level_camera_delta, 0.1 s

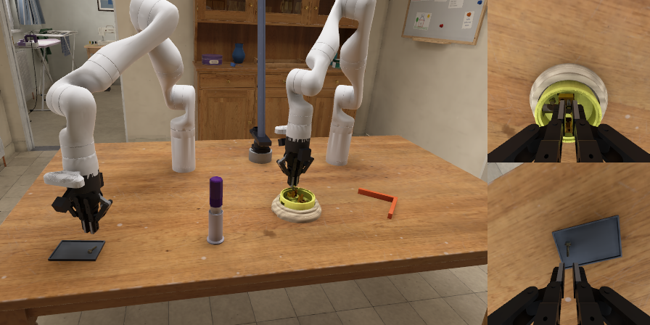R -364 496 743, 0 100 0, -98 0 21, 11. L 181 482 1017, 0 100 0, 90 0 43, 8. Camera 578, 2 39 92, 100 -4 0

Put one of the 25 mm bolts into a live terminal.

L500502500500500500492
